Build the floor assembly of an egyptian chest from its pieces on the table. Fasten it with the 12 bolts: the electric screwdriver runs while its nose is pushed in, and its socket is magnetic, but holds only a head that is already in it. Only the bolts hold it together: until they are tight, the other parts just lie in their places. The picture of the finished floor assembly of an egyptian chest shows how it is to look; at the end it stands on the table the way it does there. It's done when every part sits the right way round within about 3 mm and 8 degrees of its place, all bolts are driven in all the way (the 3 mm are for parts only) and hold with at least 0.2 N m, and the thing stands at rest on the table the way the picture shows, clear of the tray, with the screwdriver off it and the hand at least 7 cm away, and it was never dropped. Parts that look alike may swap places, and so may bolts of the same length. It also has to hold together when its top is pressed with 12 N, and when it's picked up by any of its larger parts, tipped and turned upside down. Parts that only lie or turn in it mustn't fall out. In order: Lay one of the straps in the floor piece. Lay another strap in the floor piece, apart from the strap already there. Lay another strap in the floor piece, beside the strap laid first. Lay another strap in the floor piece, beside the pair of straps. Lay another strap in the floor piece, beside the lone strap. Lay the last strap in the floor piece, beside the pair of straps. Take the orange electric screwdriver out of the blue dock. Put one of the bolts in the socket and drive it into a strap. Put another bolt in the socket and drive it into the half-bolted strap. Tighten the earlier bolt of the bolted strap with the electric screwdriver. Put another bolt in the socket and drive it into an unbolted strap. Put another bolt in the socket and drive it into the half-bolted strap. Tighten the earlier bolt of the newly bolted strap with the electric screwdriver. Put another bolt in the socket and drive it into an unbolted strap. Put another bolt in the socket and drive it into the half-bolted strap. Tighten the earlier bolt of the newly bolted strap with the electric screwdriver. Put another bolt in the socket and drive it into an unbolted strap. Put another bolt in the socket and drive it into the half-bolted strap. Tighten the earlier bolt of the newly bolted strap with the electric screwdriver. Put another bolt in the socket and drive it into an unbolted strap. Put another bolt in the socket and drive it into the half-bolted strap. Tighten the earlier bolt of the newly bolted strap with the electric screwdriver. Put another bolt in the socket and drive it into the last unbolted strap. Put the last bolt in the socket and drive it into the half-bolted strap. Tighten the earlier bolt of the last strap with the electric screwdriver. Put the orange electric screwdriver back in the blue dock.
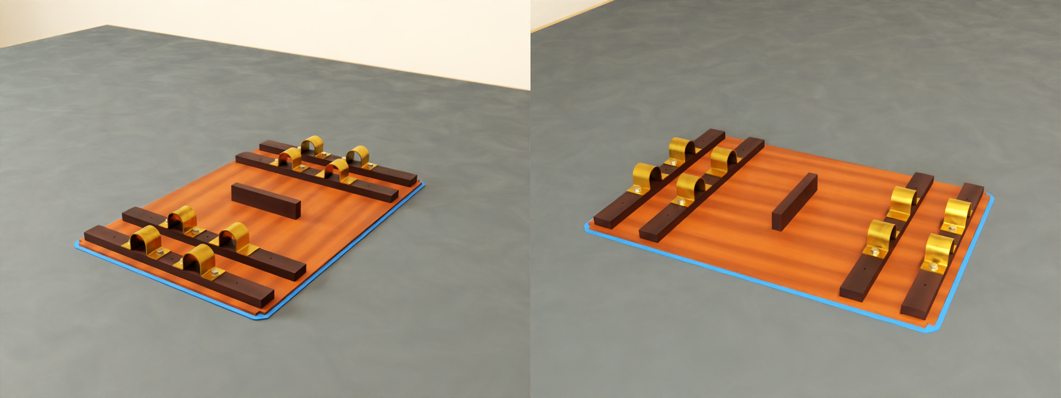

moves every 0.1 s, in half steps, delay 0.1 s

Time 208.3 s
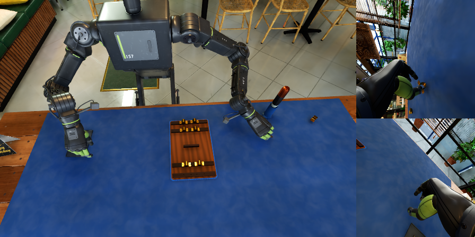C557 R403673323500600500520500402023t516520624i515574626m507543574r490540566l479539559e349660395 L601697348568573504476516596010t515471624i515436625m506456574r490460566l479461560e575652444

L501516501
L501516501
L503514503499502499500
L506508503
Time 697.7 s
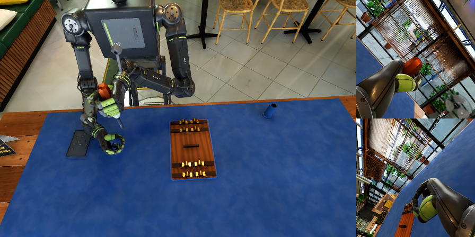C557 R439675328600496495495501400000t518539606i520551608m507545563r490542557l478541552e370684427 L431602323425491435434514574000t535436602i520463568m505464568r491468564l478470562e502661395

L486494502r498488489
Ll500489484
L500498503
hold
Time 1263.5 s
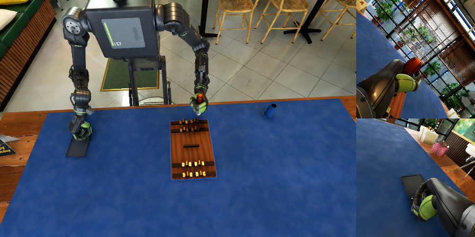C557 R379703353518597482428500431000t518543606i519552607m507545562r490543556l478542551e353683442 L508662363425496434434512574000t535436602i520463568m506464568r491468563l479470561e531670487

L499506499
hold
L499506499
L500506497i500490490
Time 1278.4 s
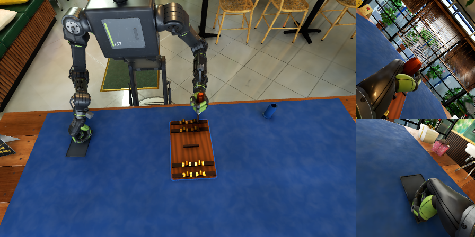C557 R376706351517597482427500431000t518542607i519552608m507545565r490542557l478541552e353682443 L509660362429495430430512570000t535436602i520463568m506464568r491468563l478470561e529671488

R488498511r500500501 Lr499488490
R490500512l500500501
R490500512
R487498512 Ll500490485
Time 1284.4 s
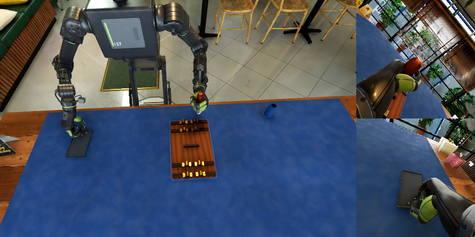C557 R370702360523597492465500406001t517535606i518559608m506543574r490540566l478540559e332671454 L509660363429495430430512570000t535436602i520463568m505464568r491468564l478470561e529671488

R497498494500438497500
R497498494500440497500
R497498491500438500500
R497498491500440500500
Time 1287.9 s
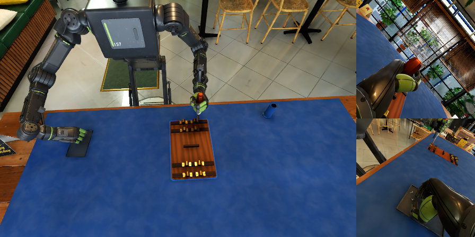C557 R368703356498597525600500509001t517535606i518559608m506543574r490540566l478540559e332653410 L509660362429495430430512570000t535436602i520463568m506464568r491468564l478469561e529671488

R510510504500496500500
R511512506
R507512504 Li501490490
R503510503
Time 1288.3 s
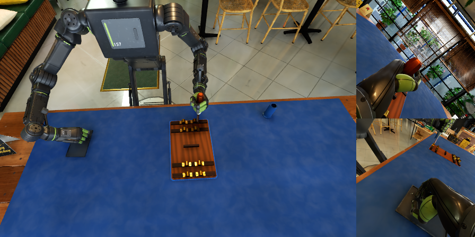C557 R370705357498597525599500511001t517535606i518559608m506543574r490540566l478540559e333654410 L509660362429495430430512570000t535436602i519462568m505464568r491468564l478469561e529671488

R501506501
hold
R500500500499498501500
hold
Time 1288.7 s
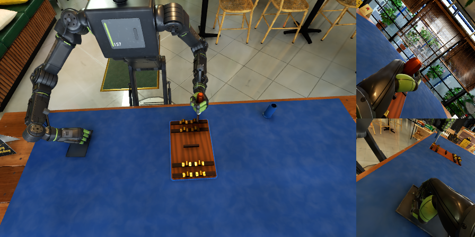C557 R370707357498597525599500511001t517535606i518559608m506543574r490540566l478540559e333655410 L509660362429495430430512570000t535436602i519462568m505464568r491468564l478469561e529671488

R499498501500500500500
Rt501500500 Li502490490
hold
hold
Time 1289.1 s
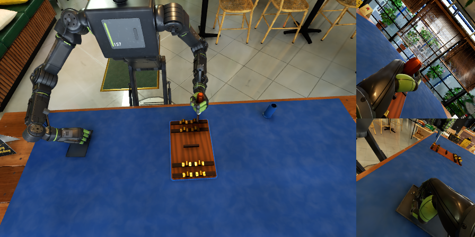C557 R370707357497597525599500511001t518535606i518559608m506543574r490540566l478540559e333655410 L509660362429495430430512570000t535436602i520463568m506464568r491468564l478469561e529671488

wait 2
R501500501
hold
R500502500
Rt499500500
R499502501
Lr499488490
Li501490490
hold
Rt500504500i501495500
hold
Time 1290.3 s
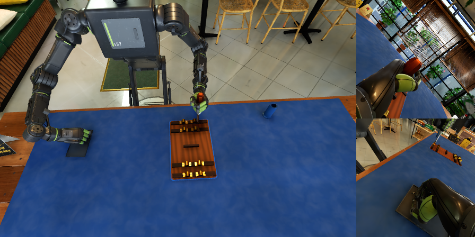C557 R370707357497597525599500511001t518535606i518559608m506543574r490540566l478540559e333655410 L509660362429495430430512570000t535436602i520462568m506464568r491468564l478469561e529671488

hold
Ri500495500
hold
Rt500502500
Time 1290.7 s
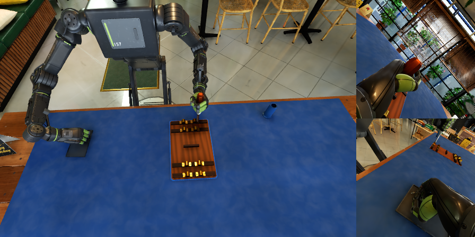C557 R370707357497597525599500511000t518539606i519553608m506544574r490540566l478540559e333655410 L509660362429495430430512570000t535436602i520462568m506464568r491468564l478469561e529671488

Rt500503500
Rt500501500i500499500 Ll500490484
Ri500498499m500500499r500500499
Rt500500499m500500498r500500498l501500499
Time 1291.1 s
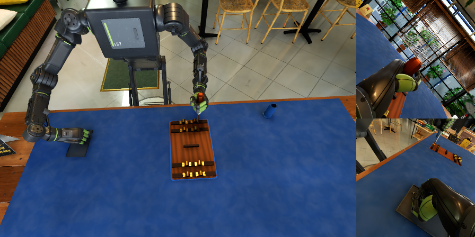C557 R370707357497597525599500511000t518540606i519552608m506543574r490540566l478540559e333655410 L509660362429495430430512570000t535436602i520462568m506464568r491468564l478470561e529671488

Rm500500497l501500498
Rr500500498
Lr499489489
Rt500501500m500500499l500500499
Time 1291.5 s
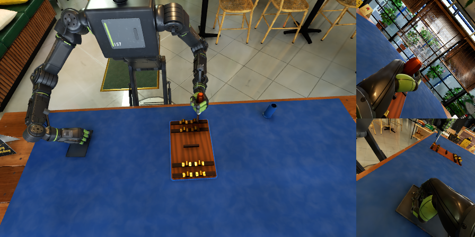C557 R370707357497597525599500511000t518539606i519552607m506543571r490540563l479540557e333655410 L509660362429495430430512570000t535436602i520463568m506464568r491468564l478470561e529671488

hold
Re518522505
hold
hold
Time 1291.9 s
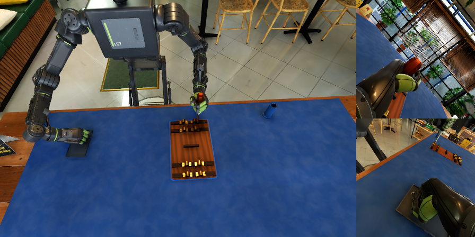C557 R370707357498597525599500511000t518539606i519552607m506544570r490540563l479540557e335657410 L509660362429495430430512570000t535436602i520463568m506464568r491468563l478470561e529671488

hold
hold
Lr498488490l500490485
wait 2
Ri500499500
Rt500501500i500499500
Rt500499500i500501500
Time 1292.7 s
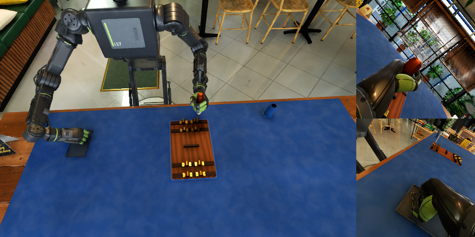C557 R370707357497597525599500511000t518539606i519552608m506544570r490540563l479540557e335658410 L509660362429495430430512570000t535436602i520463568m506464568r491468563l478470561e529671488

Rt500496500i500504500
Rt500495501i499505500
hold
Rt500497501i499503501
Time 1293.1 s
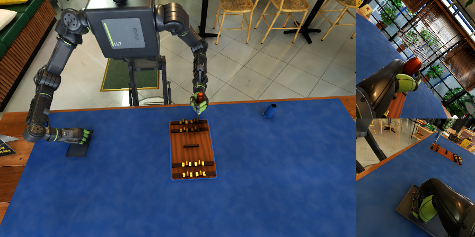C557 R370707357497597525599500511000t518537605i519554607m506544570r490540563l479540557e335658410 L509660362429495430430512570000t535436602i520463568m506464568r491468563l478470561e529671488

Rt500497501
Rt500497501
Rt500497501i500502501
Lr499488490
R500498500
R500496500t499498501i499502501
R499490501500502500500
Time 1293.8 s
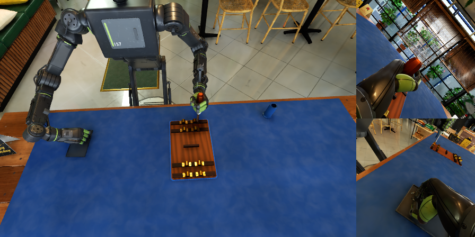C557 R370707357497597525599500511002t518533606i519557608m506544570r490540563l479540557e335658410 L509660362429495430430512570000t535436602i520463568m506464568r491468564l478470561e529671488

R499488501500506500500
R500490503500516500500t500503500i500501500m500500502r500500501l500500501
R500494503500526500500r500500502l500500502
R498496504500532500500m500500502
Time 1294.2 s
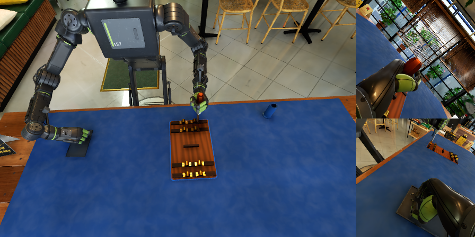C557 R371705357499597525600500503002t517533607i518558608m506543571r490540563l479540557e334658412 L509660362429495430430512570000t535436602i520463568m506464568r491468564l478470561e529671488

R498498504499534499500m500500502r500500502
R500500506499532499500m500500502l500499501
R498502504500528500500
R500506503500516500500
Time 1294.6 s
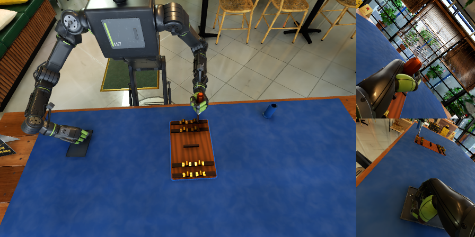C557 R371705358505597524598500479001t517535606i518559608m506543574r490540566l479539559e330659419 L509660362429495430430512570000t535436602i520463568m506464568r491468564l478470561e529671488

R500508503500506500500
R500506500
R500504500
hold
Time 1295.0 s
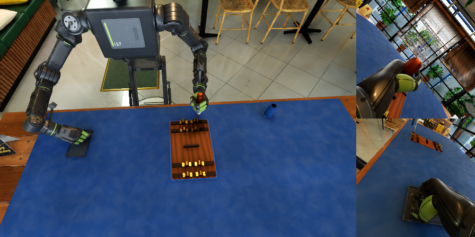C557 R371707358507597524596500474001t517535606i518559608m506543574r490540566l479539559e329660421 L509660362429495430430512570000t535436602i520463568m506464568r491468564l478470561e529671488

hold
Rt500499500
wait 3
Rt500499501 Li500490490
Ri499501500 Lm499490492
R499502501 Ll500490486
Li501490490
hold
Lm500490491
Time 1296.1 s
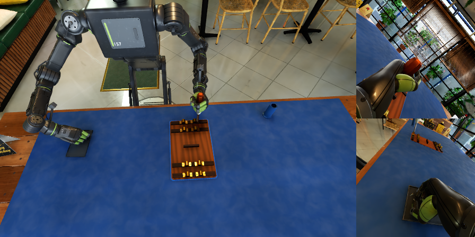C557 R371707358507597524596500474001t517535606i518559608m506543574r490540566l479539559e330660421 L509660362429495430430512570000t535436602i519462568m505464568r491468564l478469562e529671488

Ll500490485
Rt500504501i500496501
hold
Ri501495500
Rt500502500i501495500 Li502490490r498489490
Ri501495500
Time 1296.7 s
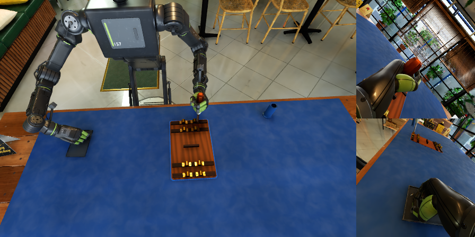C557 R371707358507597524596500474000t518539606i519554608m506543574r490540566l479539559e330660421 L509660362429495430430512570000t535436602i520462568m505464568r491468564l478469562e529671488

Rt500502500
Rt500499500i500499500
Rt500500499i500499499m500500499r500500499l500501499
Rm500500498r500500498l500501498
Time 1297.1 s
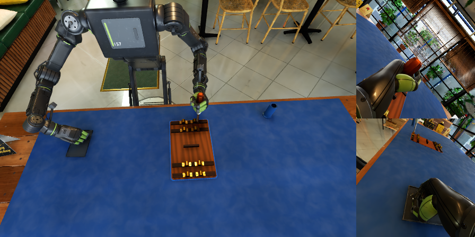C557 R371707358507597524596500474000t518539606i519552608m506543574r490540566l479539559e330660421 L509660362429495430430512570000t535436602i520462568m505464568r490468564l478469562e529671488

R499500501t500501499i500498499m500500497
Rr500501498
Rl500500499
Rt500502500m500500499
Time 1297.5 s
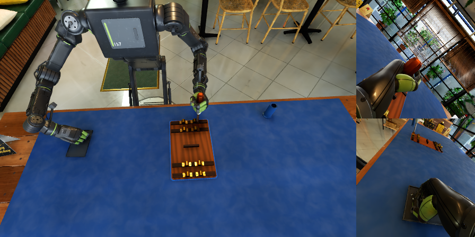C557 R371707358507597524597500474000t518539606i519552608m506543571r490541563l478540557e330660421 L509660362429495430430512570000t535436602i520462568m505464568r490468564l478469562e529671488

R500500500 Lr499489489
hold
Re506508503 Ll499490485
hold
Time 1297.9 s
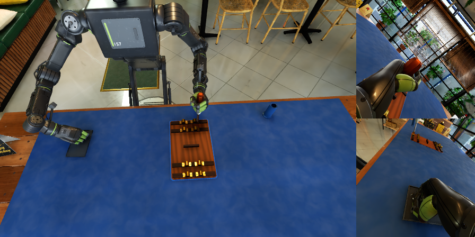C557 R371707358507597524596500474000t518539606i519552608m506543570r490541563l478540557e330661421 L509660362429495430430512570000t535436602i520462568m505464568r491468563l478469562e529671488

Li501490490
hold
Lm500490490
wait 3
Lm500490491
R500498500
R500496500
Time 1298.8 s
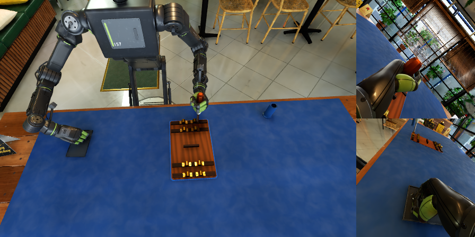C557 R371707358506597524596500474000t518539606i519552608m506543570r490541563l478540557e330661421 L509660362429495430430512570000t535436602i520462568m506464568r491468563l478470561e529671488

R500494500 Ll500490484
Lr499488490
hold
hold
